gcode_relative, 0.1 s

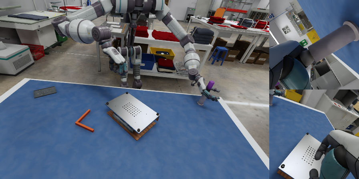R 598 -390 1034, 0 0 -100, 91 42 0, 15, tips 24 33 134, 26 82 136, 9 55 93. L 880 313 894, 85 52 -8, -52 85 4, 99, tips 21 2 153, 30 -118 155, 6 -118 154. Base. Camera 1279 -646 1461, -70 40 -60, 43 90 10

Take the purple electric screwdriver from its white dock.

T1 G91 G1 X0.0 Y0.0 Z0.0 A0.0 B0.0 C0.0 S15.1
T2 G91 G1 X0.5 Y0.1 Z0.3 A0.0 B0.0 C0.0 S100.0
